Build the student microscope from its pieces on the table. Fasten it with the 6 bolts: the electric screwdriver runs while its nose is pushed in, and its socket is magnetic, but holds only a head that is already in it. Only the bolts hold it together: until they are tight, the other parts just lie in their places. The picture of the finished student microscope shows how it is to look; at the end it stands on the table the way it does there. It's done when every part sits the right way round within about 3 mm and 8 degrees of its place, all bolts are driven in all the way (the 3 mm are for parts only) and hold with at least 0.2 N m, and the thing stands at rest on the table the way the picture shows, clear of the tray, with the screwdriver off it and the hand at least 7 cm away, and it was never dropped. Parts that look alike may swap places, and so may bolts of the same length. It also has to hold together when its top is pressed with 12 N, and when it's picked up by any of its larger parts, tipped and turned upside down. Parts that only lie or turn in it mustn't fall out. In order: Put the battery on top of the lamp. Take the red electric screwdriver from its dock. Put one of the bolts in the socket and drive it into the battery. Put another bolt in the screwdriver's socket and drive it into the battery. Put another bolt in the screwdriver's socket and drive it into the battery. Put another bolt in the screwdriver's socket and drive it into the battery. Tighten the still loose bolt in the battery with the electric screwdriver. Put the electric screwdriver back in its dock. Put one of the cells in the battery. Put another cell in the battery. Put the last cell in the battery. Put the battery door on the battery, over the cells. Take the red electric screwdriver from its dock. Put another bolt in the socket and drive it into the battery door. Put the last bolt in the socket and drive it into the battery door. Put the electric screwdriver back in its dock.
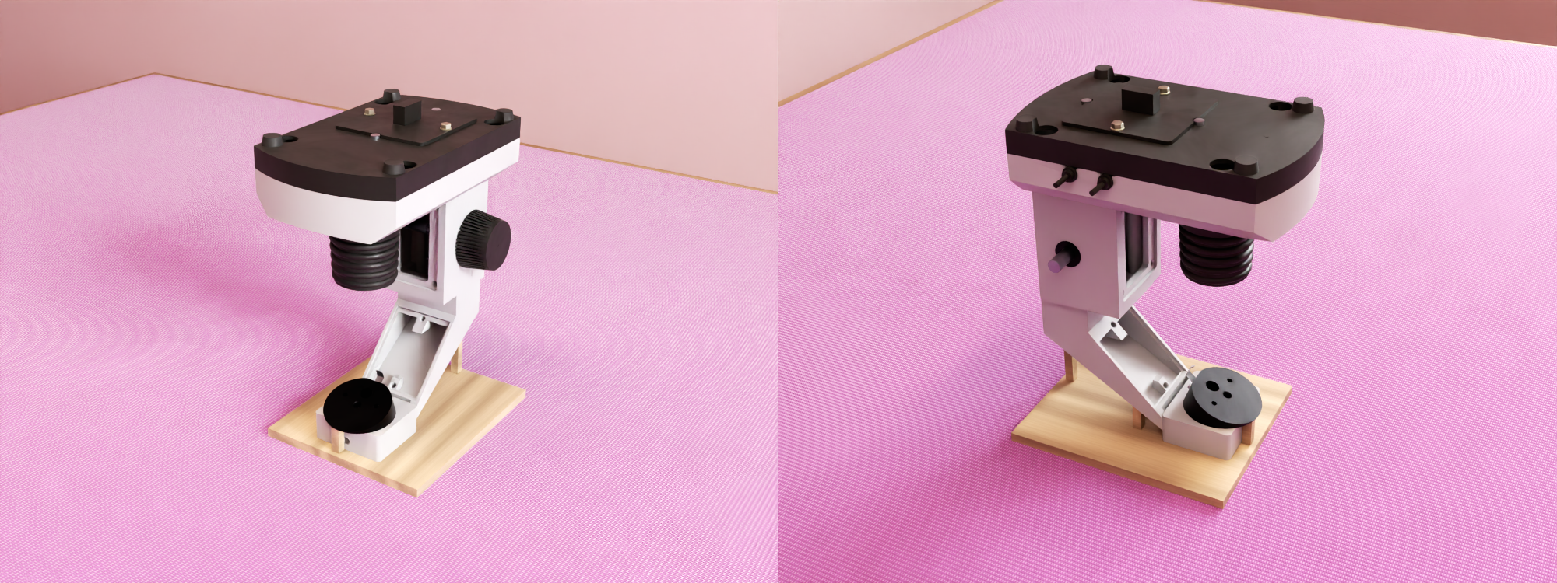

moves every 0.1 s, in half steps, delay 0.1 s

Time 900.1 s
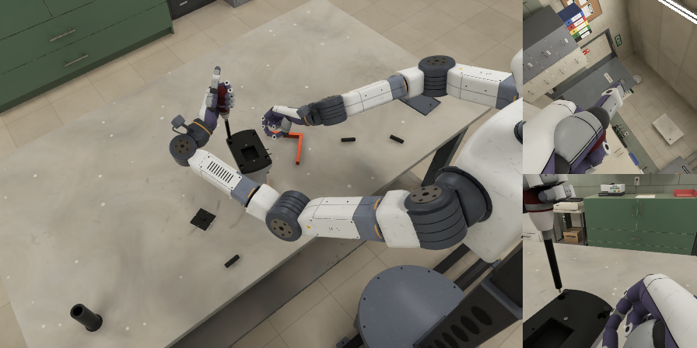C555 R492738455440575473443484580000t518541606i519552607m506544568r490542560l479540555e614706476 L478690454594481527530515406000t568406579i522462576m505466570r489470564l471457573e507722375

hold
hold
hold
hold
hold
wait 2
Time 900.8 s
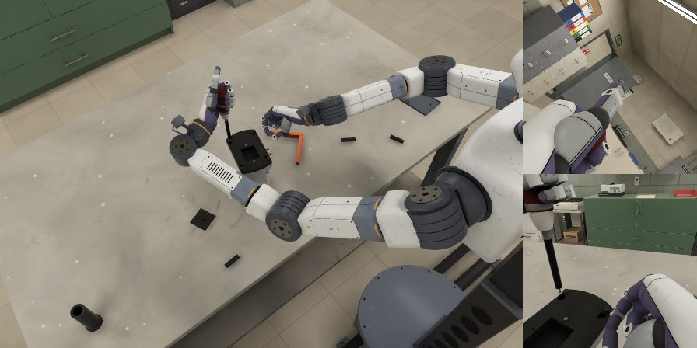C555 R492738455440575473443484580000t518541606i519552607m506544568r490542560l479540555e614706476 L478690454594481527530515406000t568406579i522462576m505466570r489470564l471457573e507722375

hold
hold
hold
hold
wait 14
L501502499
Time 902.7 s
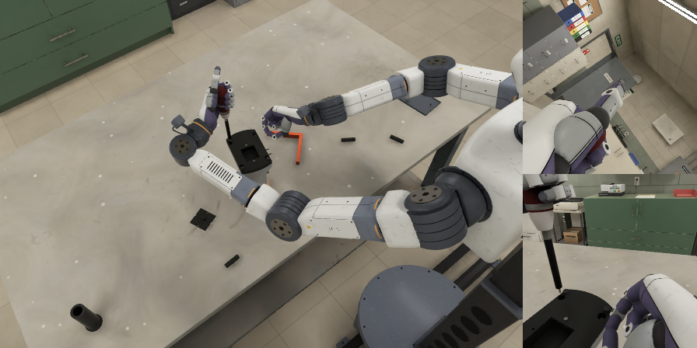C555 R492738455440575473443484580000t518541606i519552607m506544568r490542560l479540555e614706476 L478690454594481527530515406000t568406579i522462576m505466570r489470564l471457573e507722375

L501508499
L501514499
L501514499
L501514499
L500514497
